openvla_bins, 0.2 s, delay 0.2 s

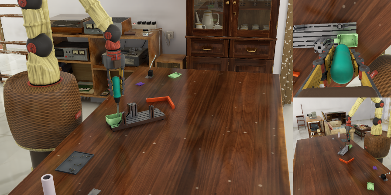R -145 -34 1697, 4 92 39, -91 19 -37, 36. Base. Camera 809, -4 -92 -39

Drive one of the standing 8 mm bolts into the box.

128 129 128 128 128 128 0 128 128 128
